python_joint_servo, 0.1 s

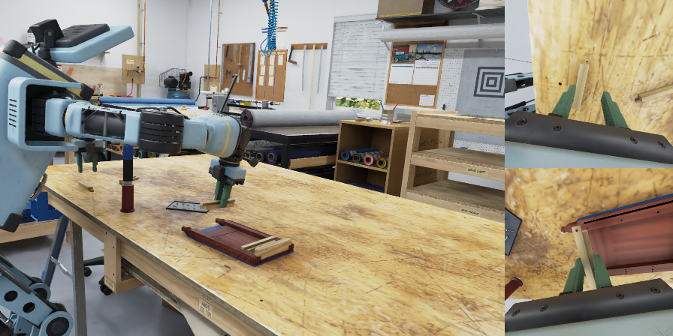R joints 117 71 -92 93 -82 86 18, 485 -438 97, -8 15 -99, 6 -99 -16, 18. L joints 110 67 -92 137 80 -85 -22, 358 270 74, 0 0 -100, 100 -4 0, 46. Torso joints 369. Base. Camera -291 -1409 447, 67 72 -19, 74 -67 6
right.servo_j([2.035, 1.242, -1.611, 1.630, -1.426, 1.495, 0.310])
right.gripper.move(0.018)
left.servo_j([1.928, 1.173, -1.611, 2.383, 1.393, -1.481, -0.388])
left.gripper.move(0.046)
torso.move(0.369)
base.move(0.000, 0.000, 0.000)

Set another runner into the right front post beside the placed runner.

right.servo_j([2.026, 1.267, -1.608, 1.551, -1.499, 1.528, 0.207])
right.gripper.move(0.000)
left.servo_j([1.894, 1.208, -1.631, 2.398, 1.342, -1.461, -0.393])
